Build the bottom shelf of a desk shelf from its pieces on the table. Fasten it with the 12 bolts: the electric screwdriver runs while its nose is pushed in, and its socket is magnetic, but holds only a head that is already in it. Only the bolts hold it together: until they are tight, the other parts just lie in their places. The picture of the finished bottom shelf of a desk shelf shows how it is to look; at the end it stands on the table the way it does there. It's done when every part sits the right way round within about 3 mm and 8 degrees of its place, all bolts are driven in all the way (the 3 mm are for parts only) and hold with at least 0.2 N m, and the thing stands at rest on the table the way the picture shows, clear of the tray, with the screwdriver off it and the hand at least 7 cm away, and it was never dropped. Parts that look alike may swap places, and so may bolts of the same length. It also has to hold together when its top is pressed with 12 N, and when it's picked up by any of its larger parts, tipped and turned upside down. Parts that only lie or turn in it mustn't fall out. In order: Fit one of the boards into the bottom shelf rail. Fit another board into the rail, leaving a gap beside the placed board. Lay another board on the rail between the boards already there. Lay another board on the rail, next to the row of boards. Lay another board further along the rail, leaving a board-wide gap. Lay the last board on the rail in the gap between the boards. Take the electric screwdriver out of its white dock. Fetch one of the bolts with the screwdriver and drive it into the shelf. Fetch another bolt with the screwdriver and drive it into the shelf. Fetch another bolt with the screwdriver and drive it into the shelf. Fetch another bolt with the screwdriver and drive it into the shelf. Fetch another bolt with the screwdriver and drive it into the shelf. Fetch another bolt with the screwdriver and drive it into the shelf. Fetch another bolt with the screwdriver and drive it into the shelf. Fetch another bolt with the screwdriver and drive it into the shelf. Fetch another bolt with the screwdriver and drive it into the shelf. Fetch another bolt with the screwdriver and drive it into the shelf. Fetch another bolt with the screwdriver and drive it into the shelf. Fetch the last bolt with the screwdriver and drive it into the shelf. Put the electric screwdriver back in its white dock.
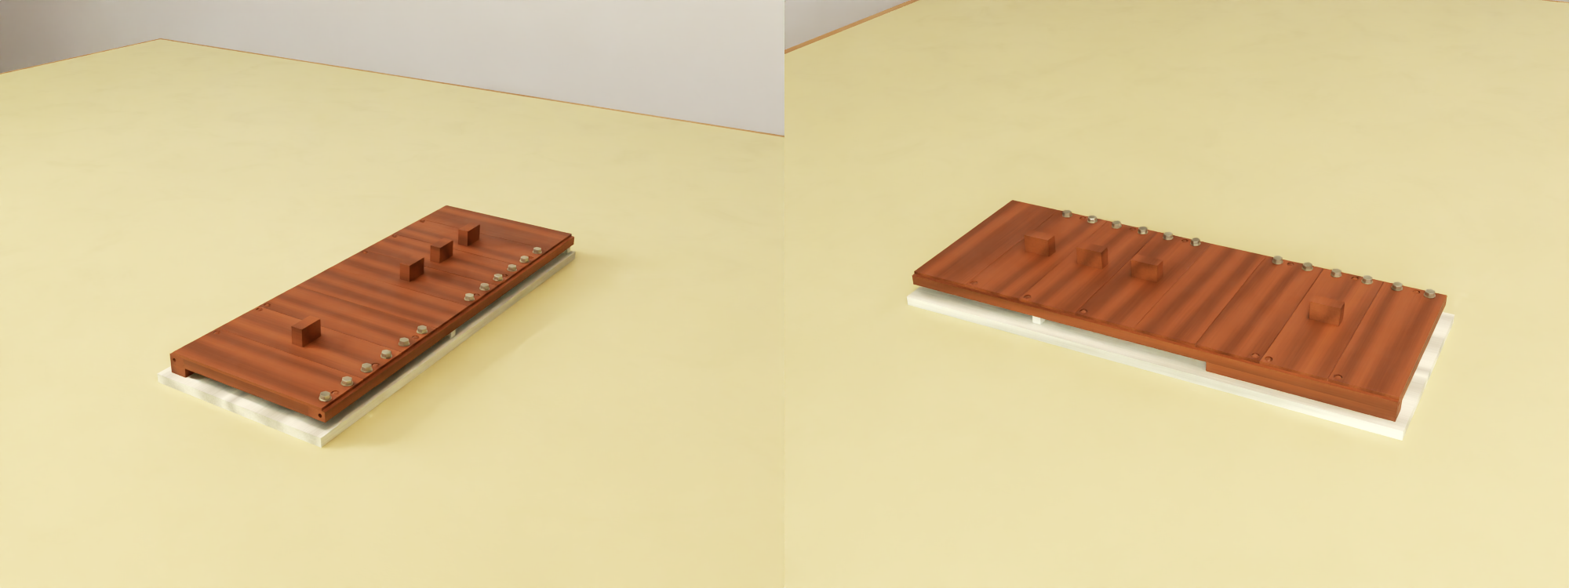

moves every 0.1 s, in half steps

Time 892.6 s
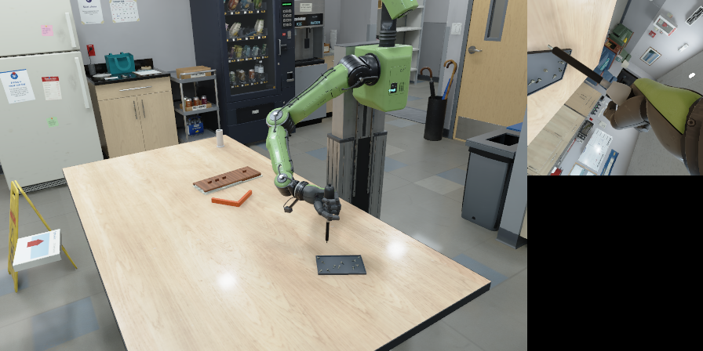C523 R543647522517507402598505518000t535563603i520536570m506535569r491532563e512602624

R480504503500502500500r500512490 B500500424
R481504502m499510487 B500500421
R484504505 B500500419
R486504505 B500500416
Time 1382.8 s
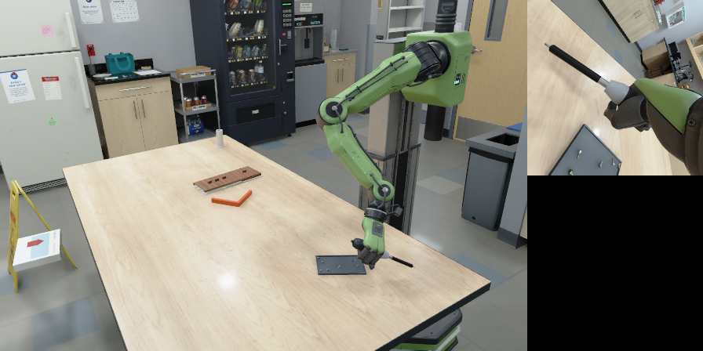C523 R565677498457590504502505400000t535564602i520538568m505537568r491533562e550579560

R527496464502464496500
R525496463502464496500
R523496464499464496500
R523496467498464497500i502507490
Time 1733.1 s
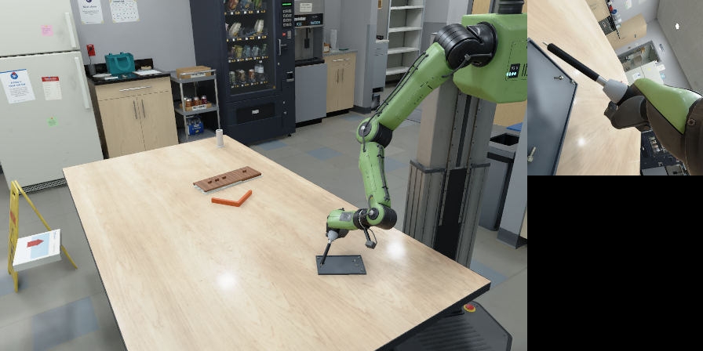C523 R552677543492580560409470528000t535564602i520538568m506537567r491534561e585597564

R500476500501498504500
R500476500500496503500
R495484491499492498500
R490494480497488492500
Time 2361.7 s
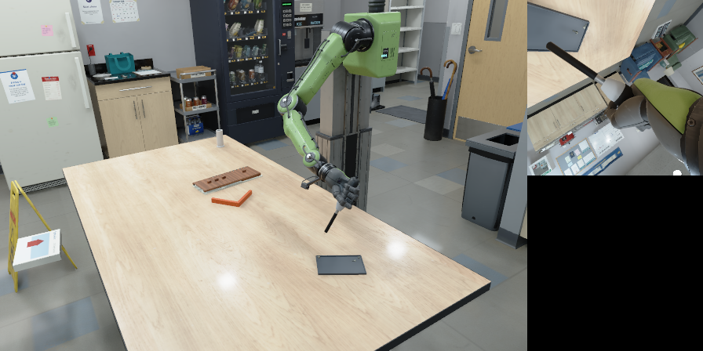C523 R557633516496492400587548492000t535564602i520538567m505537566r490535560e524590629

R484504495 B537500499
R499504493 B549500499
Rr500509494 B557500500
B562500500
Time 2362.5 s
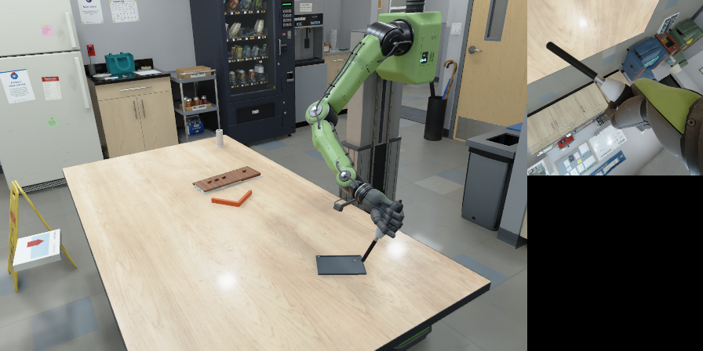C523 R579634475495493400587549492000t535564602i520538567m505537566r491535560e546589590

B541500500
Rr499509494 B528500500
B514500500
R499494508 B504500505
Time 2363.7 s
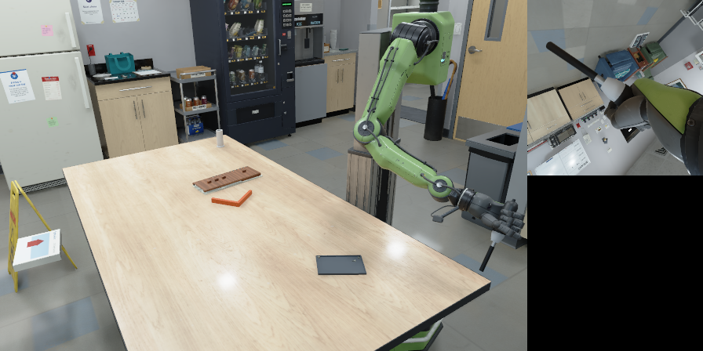C523 R659631466527486405586547518000t535564602i520538567m505537566r491535560e581597563

R490498500 B500500557
R470500491504498502500r499509494 B500500545
R454504483505500504500 B500500530
R441504473506500505500 B500500514
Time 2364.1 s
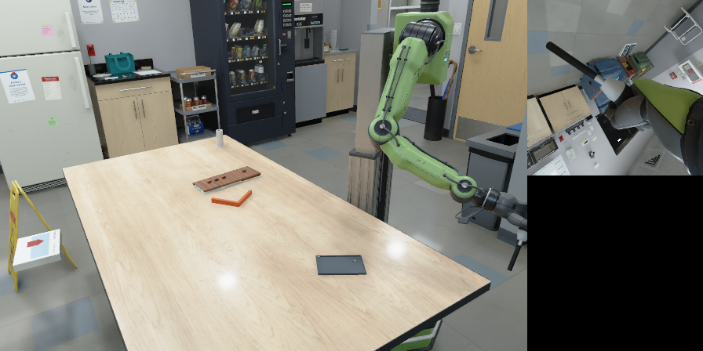C523 R673632467539489408583548529000t535564602i520538567m505537566r490535560e590594554

R435508469506500505500
R442508471506502505500
R461506479
R481502489
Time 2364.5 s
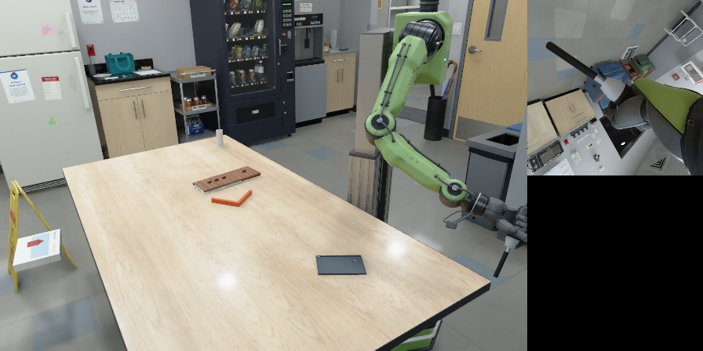C523 R663634461538492408582549530000t535564602i520538567m505537566r490535560e586589550

hold
hold
hold
hold
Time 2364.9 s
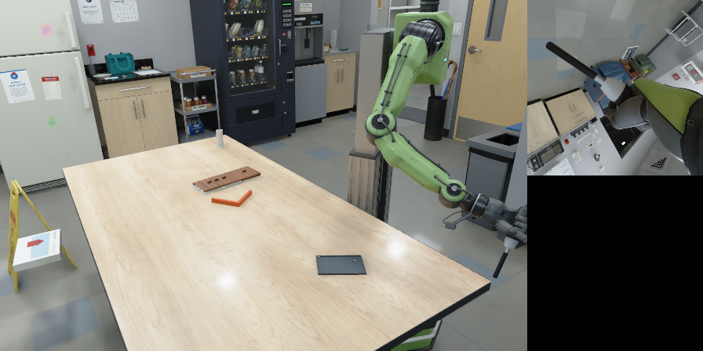C523 R663634461538492408582549529000t535564602i520538567m505537566r490535560e586589550

hold
Rm500510494
hold
Ri500507491
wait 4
R487506503504500502500
R468518502509502505500
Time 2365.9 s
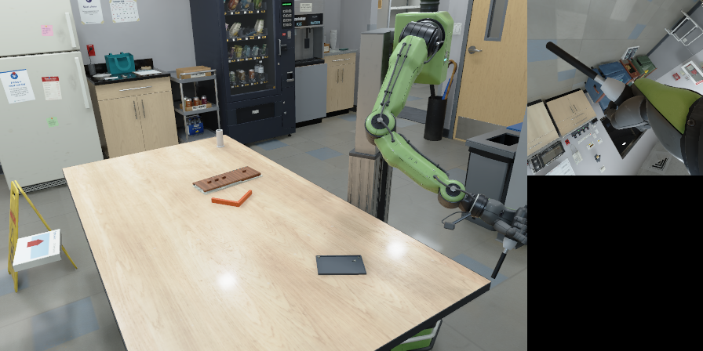C523 R661635461537494407582549530000t535564602i520538567m505537566r490535560e586589550

R445530505513504510500
R428536508515504513500
R417540511518506514500
R415538511517506515500
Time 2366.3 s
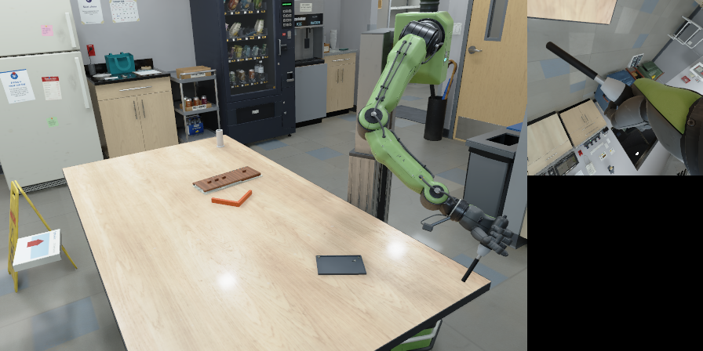C523 R648643462534505406579552532000t535564602i520538567m505537566r490535560e580584550

R415534511515506516500
R412532510516506518500
R410528512516508518500i501506491
R410526512516508518500
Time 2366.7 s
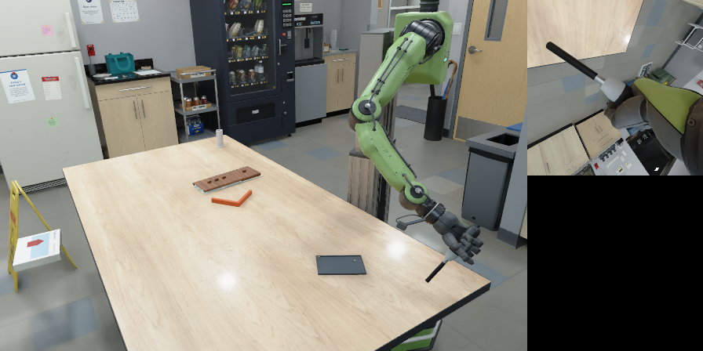C523 R629651464528519406574558534000t535564602i520538567m505537566r490535560e573578550

R410522514516508518500
R410520514516508518500
R413518515515510516500
R411518516515512516500
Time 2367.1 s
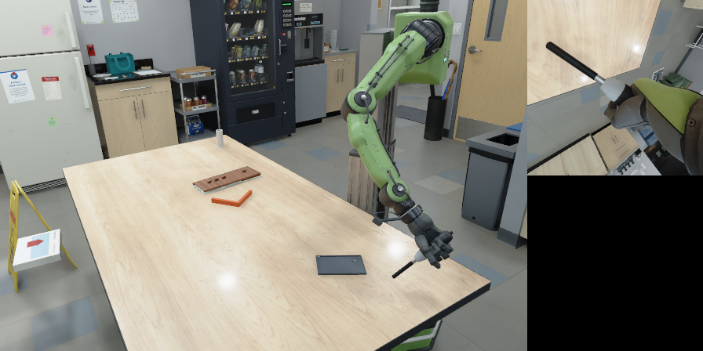C523 R608657467518533407569563536000t535564602i520538567m505537566r490535560e568571549

R409516517515512516500r499509493
R412514520515514516500
R413514522515516513500
R414514524514518512500
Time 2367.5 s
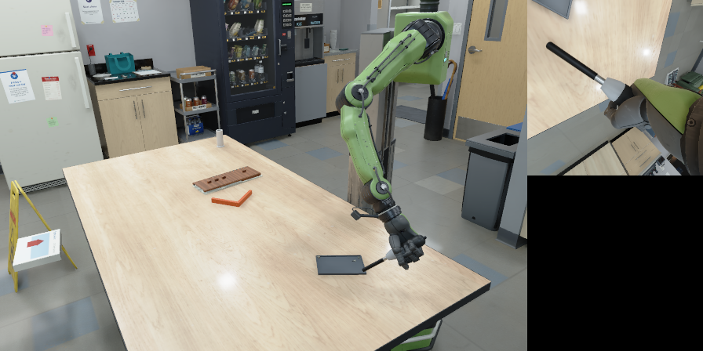C523 R591660471506543410566566536000t535564602i520538567m505537566r490535560e564565549

R415514528514520512500
R417516529513524510500
R417518534512526506500
R421522539512528503500
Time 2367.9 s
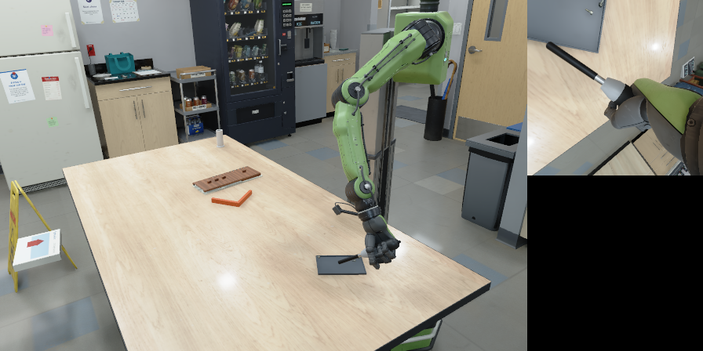C523 R570665478487551415568567530000t535564602i520538567m505537566r490535560e562563552

R424526546511530501500
R428530551510530500500
R441526548510528500500
R458522540507524499500
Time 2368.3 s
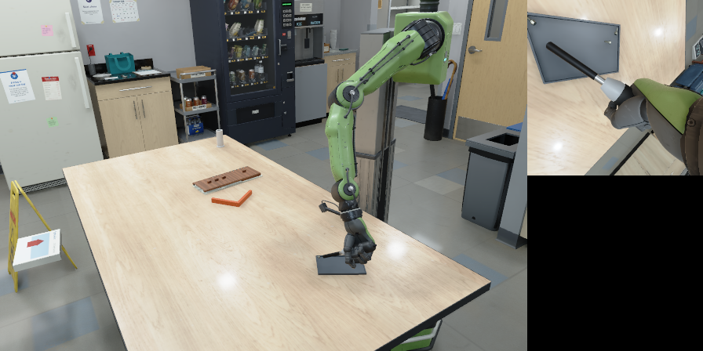C523 R555672487470556423573565519000t535564602i520538567m505537566r490535560e560566557

R478512527504514499500
R493504513504506499500
hold
Rm500510493
hold
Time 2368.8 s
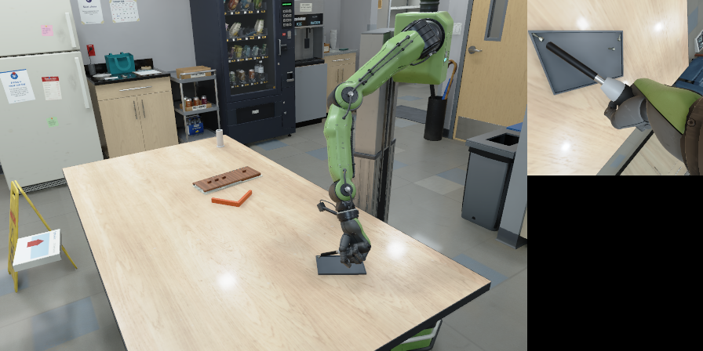C523 R553673490467557425574565517000t535564602i520538567m505537566r490535560e559567559

Rr499509494
R501498502502500499500
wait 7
Rm500511494
hold
hold
hold
hold
hold
hold
Rr500509494
hold
hold
hold
hold
hold
Rm500510493
hold
hold
hold
Rr499509493
hold
Rm499510494
hold
hold
Rr499509494
hold
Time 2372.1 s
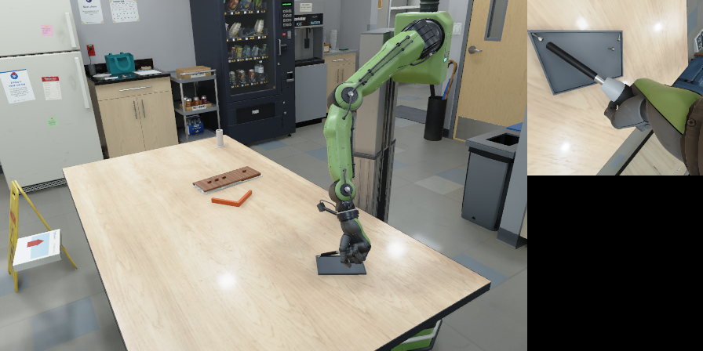C523 R553673490467557425575564517000t535564602i520538567m505537566r490535560e559567559

hold
hold
hold
Rm500510494
hold
hold
hold
hold
hold
hold
hold
Rm501510493
hold
hold
hold
hold
hold
Rm499510494
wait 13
R497500500500504500500
R493502498498508501500
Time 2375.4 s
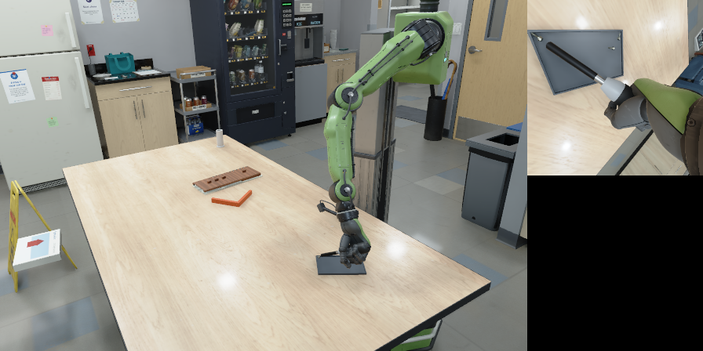C523 R553674489466557425575565515000t535564602i520538567m505537566r490535560e559568559

R495506496498510504500
R499508498496506505500
R500508500498504504500
R498504504m500510494
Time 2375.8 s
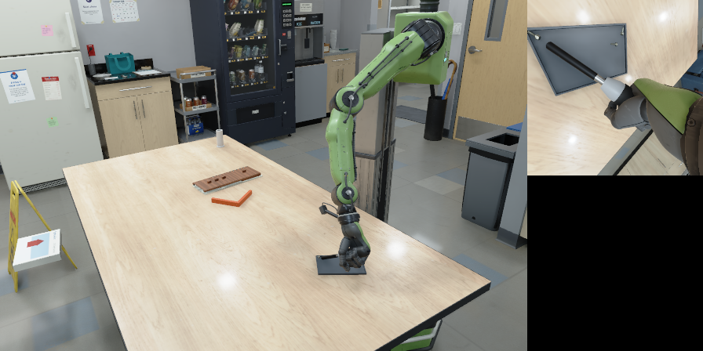C523 R552676489461554426573567510000t535564602i520538567m505537566r490535560e561571560

R498502504
R498502504501500502500
R497502502
R498500504
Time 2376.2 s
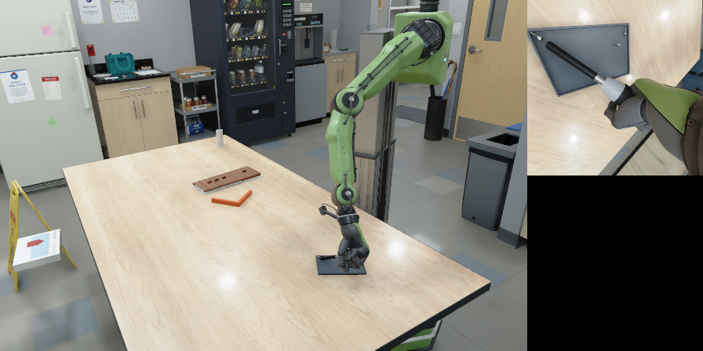C523 R551676489460553425573568509000t535564602i520538567m505537566r490535560e561572561

R498500504502500499500
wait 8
Rm501510493r499509493
hold
hold
hold
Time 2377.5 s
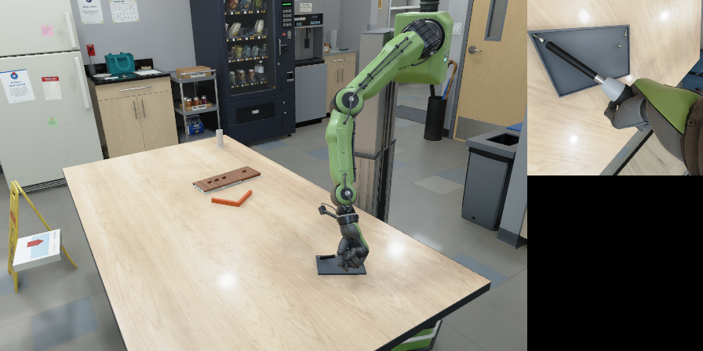C523 R551676490460554426573568510000t535564602i520538567m506537566r491535560e561572561

Rr500509493
Rm500510494
hold
Rm499510494
hold
Rr499509493
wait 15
Ri500507491
hold
hold
hold
hold
hold
hold
hold
Ri501507491r499509494
hold
hold
hold
hold
Rr499509493
hold
hold
Rm501510494
hold
hold
hold
hold
Rm500510493
hold
hold
Rm499510494r500509493
hold
hold
hold
hold
hold
R502496503502498499500
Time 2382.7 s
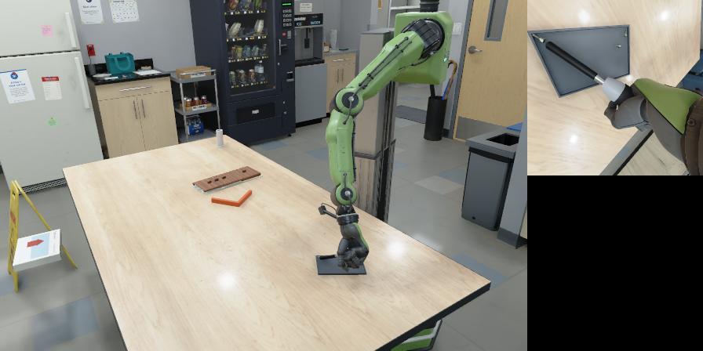C523 R551676490460554426573568510000t535564602i520538567m505537566r491535560e561572561

R506494505503494498500r499509493
R506494508502494496500
R502494506502496496500
R498496504
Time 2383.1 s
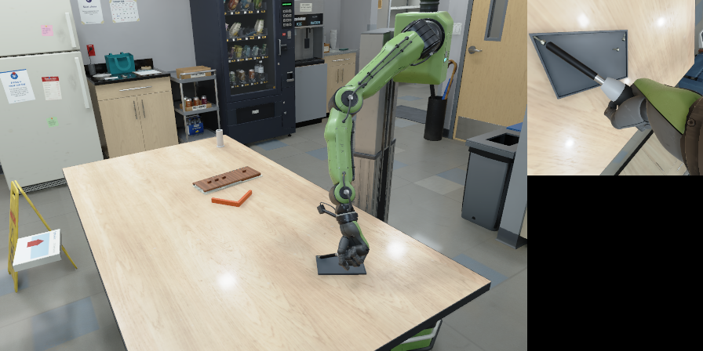C523 R552676491464556425574566513000t535564602i520538567m505537566r490535560e560571561

R496496505502498499500
R498498507
R498496507
R499496506502500499500i501507491
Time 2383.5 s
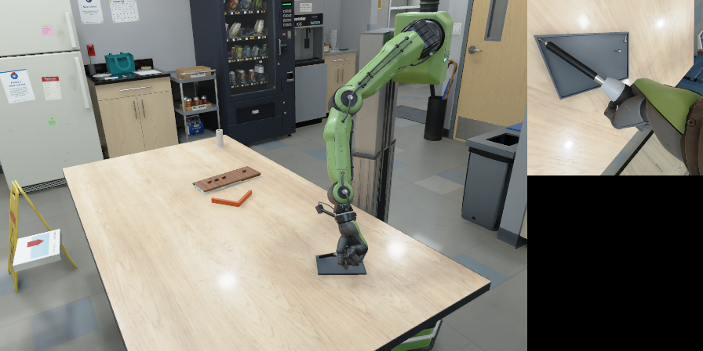C523 R551676491465556425574566514000t535564602i520538567m505537566r490535560e560571561

R498498504
R500500503
R501502502500500500500
R500502500500502503500m500510494
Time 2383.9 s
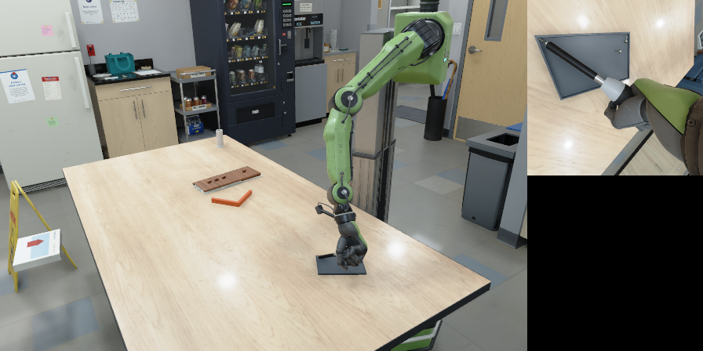C523 R551676491465556425574566514000t535564602i520538567m505537566r490535560e560571561

R500502500
hold
R500500500500500500500
R498500501
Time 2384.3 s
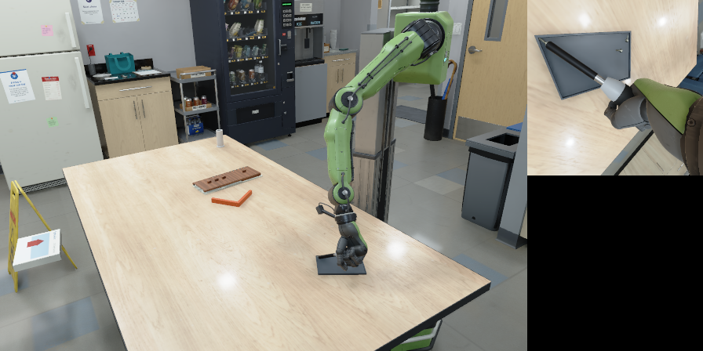C523 R551677491463555425573567513000t535564602i520538567m505537566r490535560e561572561

hold
hold
R500500503502500499500
R500498503
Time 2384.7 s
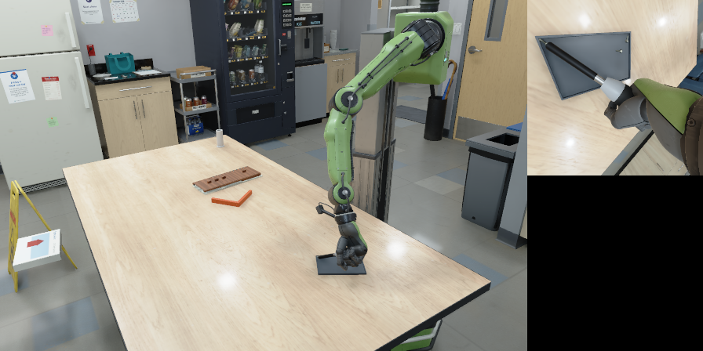C523 R551677491463555425573567513000t535564602i520538567m505537566r490535560e560571561

R500496503
R500496503500498497500
R500496503502498496500
R502494503
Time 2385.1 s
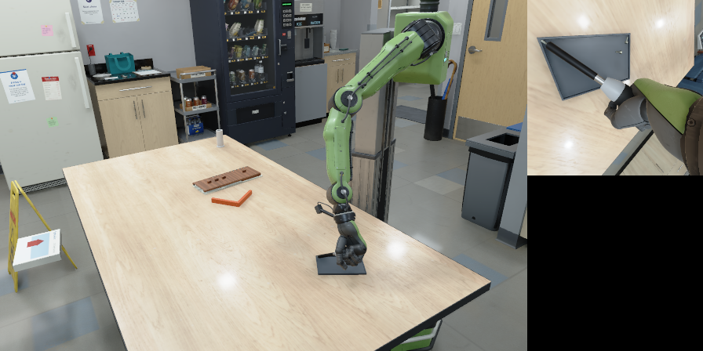C523 R551676492465556425574565514000t535564602i520538567m505537566r490535560e560571561

R501494502502498499500m501510493r499509494
R501496502
R500496503502500499500
hold
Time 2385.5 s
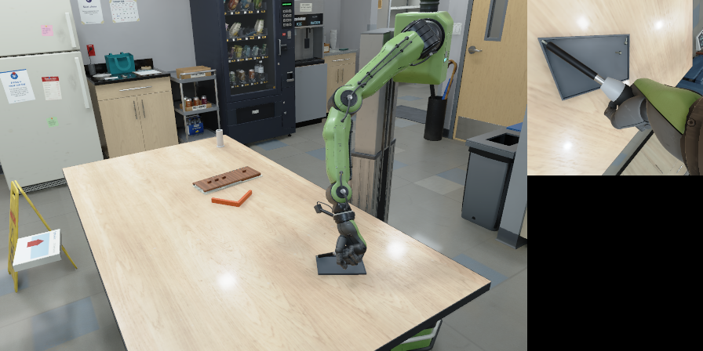C523 R551676492466557425575565515000t535564602i520538567m506537566r490535560e560570561

hold
R501496502m499510494
R502496503
R504496502
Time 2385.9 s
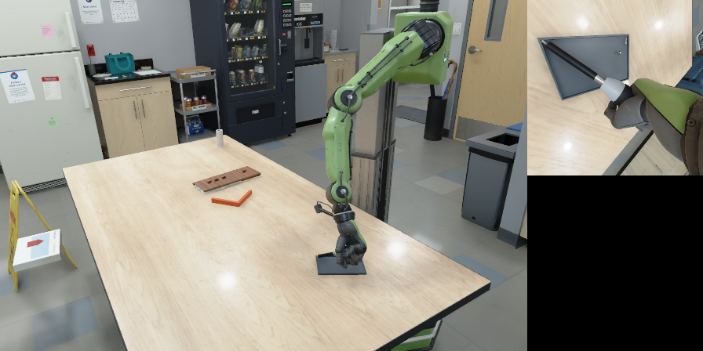C523 R551676492466557425575565515000t535564602i520538567m505537566r490535560e560570561

R504496499
R503496498
R505494496
R505492496
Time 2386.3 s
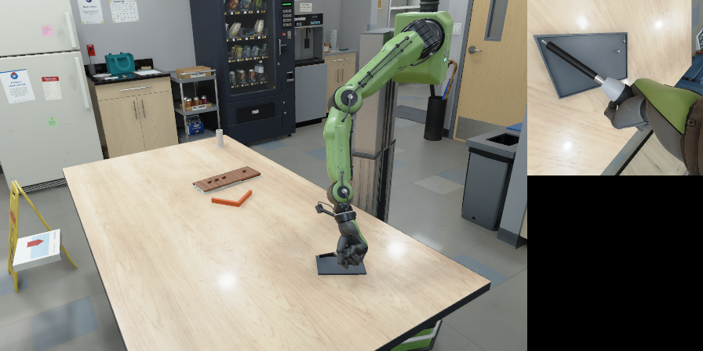C523 R552675491466557425575565515000t535564602i520538567m505537567r490535560e560570561

R506492498m500510493
R504492499
R504492499
hold
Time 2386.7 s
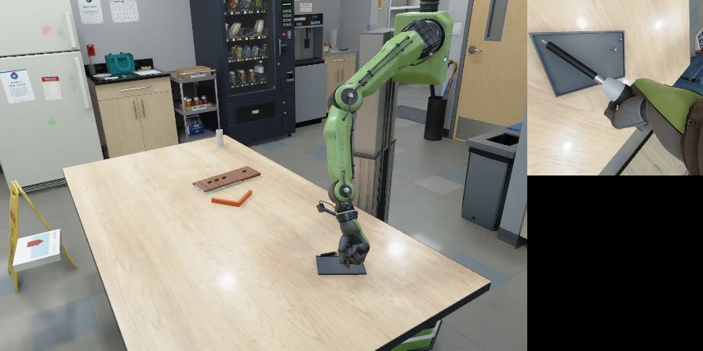C523 R553674490466557425575565515000t535564602i520538567m505537566r490535560e560569560

hold
hold
hold
hold
R501496502
Rr500509493
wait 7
Rr499509494
hold
hold
hold
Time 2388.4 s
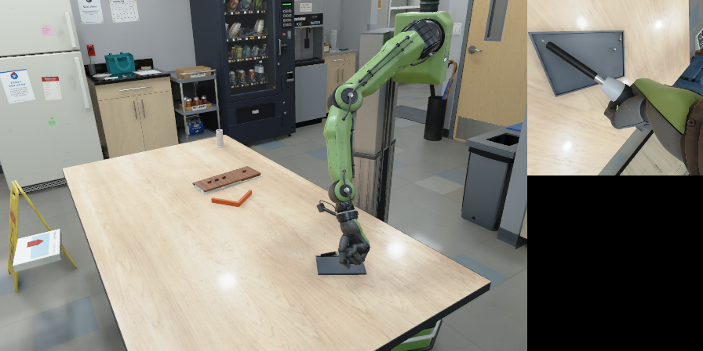C523 R553674490466557425575565515000t535564602i520538567m506537566r491535560e560568560

hold
hold
Ri500506491
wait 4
Rr499509493
Rm500510494
Ri501506491
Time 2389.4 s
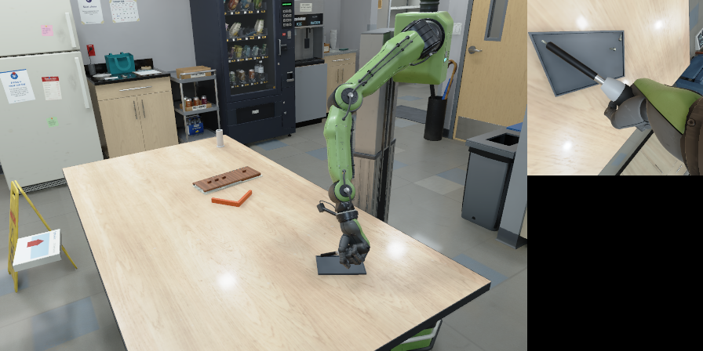C523 R553674490466557425575565515000t535564602i520538567m506537566r490535560e560568560

hold
hold
hold
hold
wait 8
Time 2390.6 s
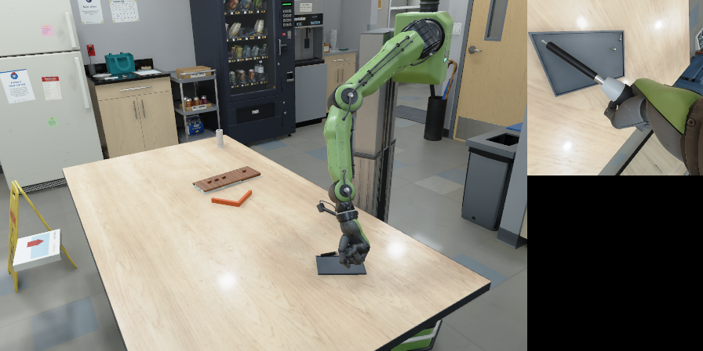C523 R553674490466557425575565515000t535564602i520538567m506537566r490535560e560568560

Rr499509494
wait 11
Rr499509493
Rm499510493
hold
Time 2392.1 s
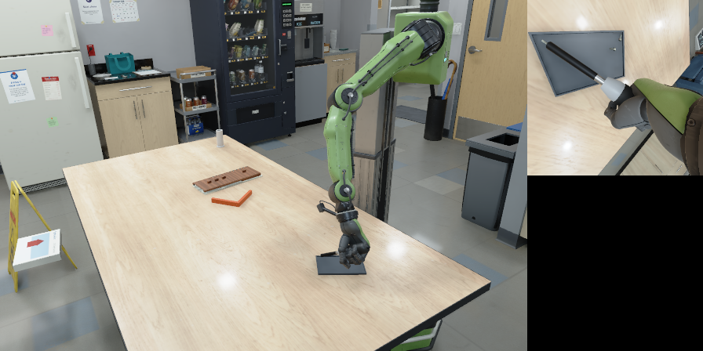C523 R553674490466557425575565515000t535564602i520538567m505537566r490535560e560568560

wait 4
Rm500510494
Ri500506490
hold
hold
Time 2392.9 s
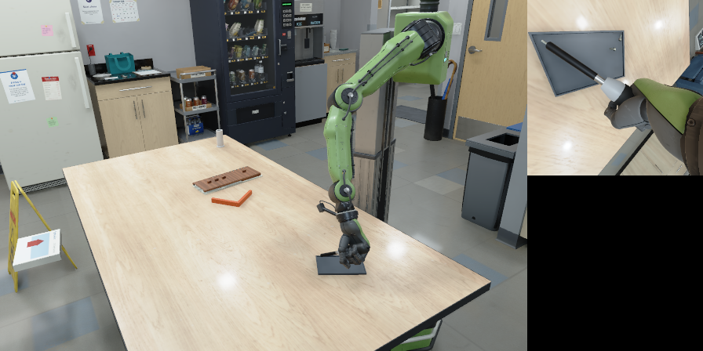C523 R553674490466557425575565515000t535564602i520538567m505537566r490535560e560568560

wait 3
Rm501510493r500509493
hold
Ri501506491
hold
hold
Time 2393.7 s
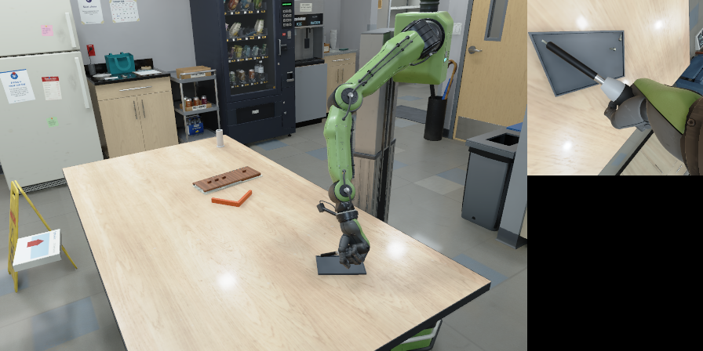C523 R553674490466557425575565515000t535564602i520538567m506537566r491535560e560568560

Rr499509494
hold
Rm499511494
hold
hold
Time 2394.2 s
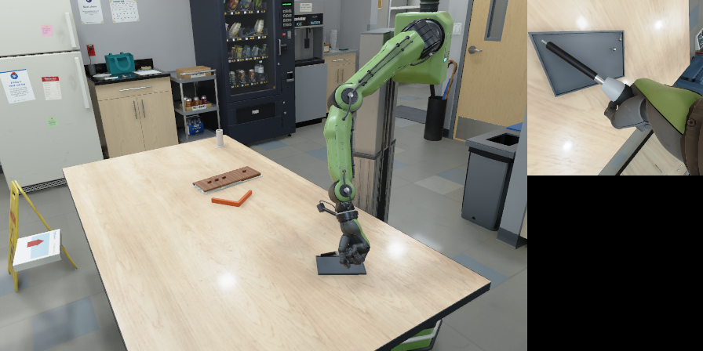C523 R553674490466557425575565515000t535564602i520538567m505537566r491535560e560568560

hold
hold
hold
hold
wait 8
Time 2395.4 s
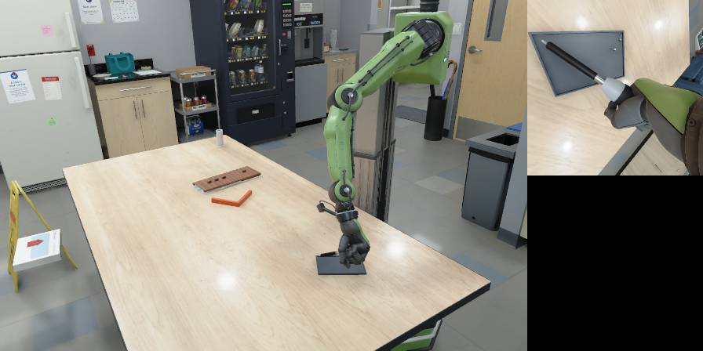C523 R553674490466557425575565515000t535564602i520538567m505537566r490535560e560568560

hold
Rm500510493
hold
hold
hold
hold
hold
Ri500507491
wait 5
Ri501507491
hold
hold
hold
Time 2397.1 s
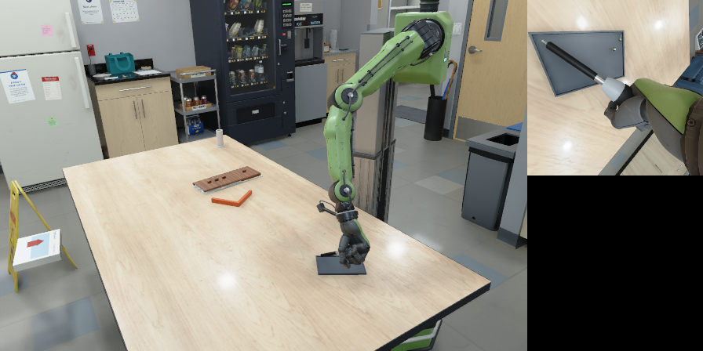C523 R553674490466557425575565515000t535564602i520538567m505537566r490535560e560568560

Rm500510494
hold
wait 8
Rr499509494
hold
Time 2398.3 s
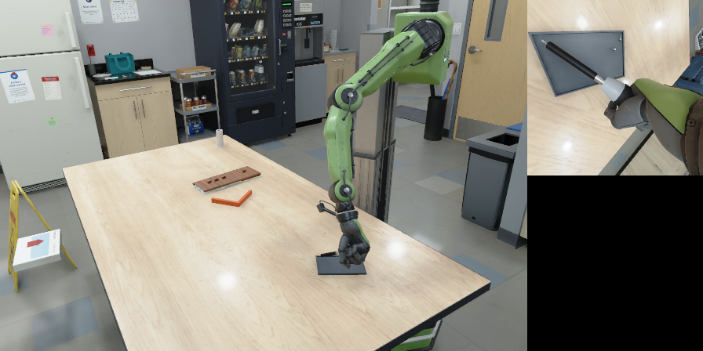C523 R553674490466557425575565515000t535564602i520538567m505537567r490535560e560568560

hold
hold
hold
hold
Ri501506491
Rr499509493
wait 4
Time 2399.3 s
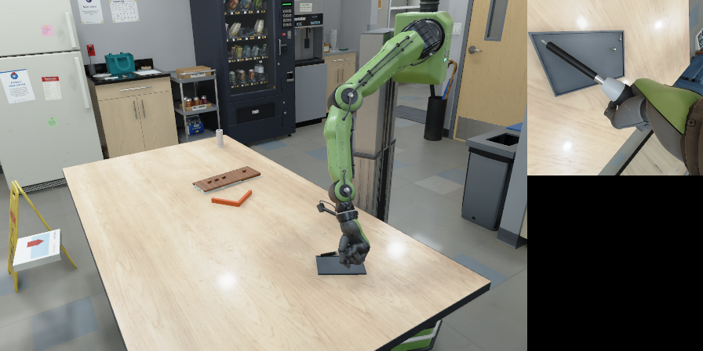C523 R553674490466557425575565515000t535564602i520538567m505537567r490535560e560568560

hold
hold
hold
hold
hold
Rm500510493
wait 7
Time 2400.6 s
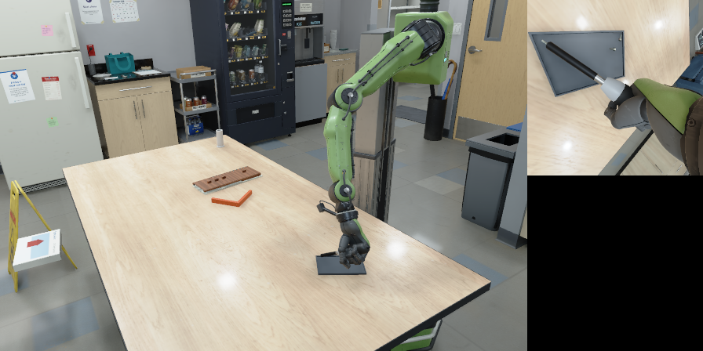C523 R553674490466557425575565515000t535564602i520538567m506537566r490535560e560568560

hold
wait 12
Rr500509494
hold
Ri500506491
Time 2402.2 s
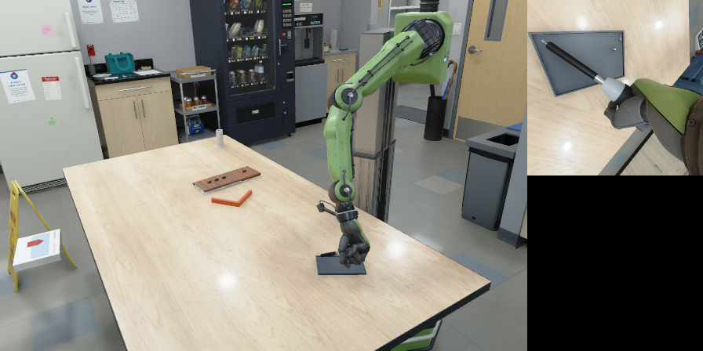C523 R553674490466557425575565515000t535564602i520538567m506537566r491535560e560568560

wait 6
Rm500510494
Rr499509493
hold
hold
hold
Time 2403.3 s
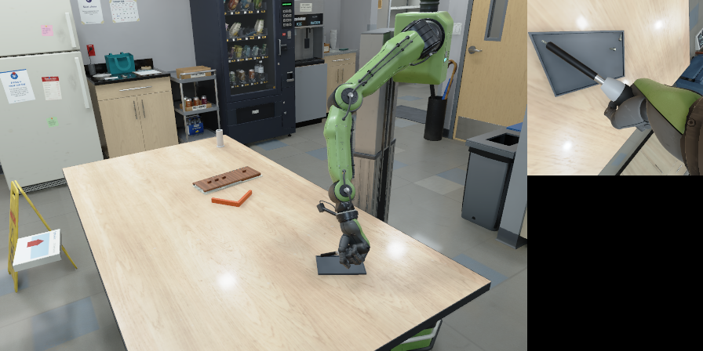C523 R553674490466557425575565515000t535564602i520538567m506537566r491535560e560568560

R500494503502498499500
R501486502505496496500
R503480500508494494500
R506476501508494491500
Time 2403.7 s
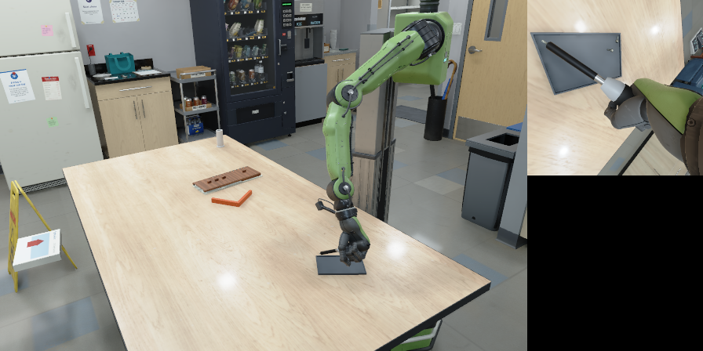C523 R553672490470560426576562519000t535564602i520538567m506537566r491535560e559566558

R505476504508494491500i501506491
R505476504508492491500
R509478498508492491500
R519482482502494493500
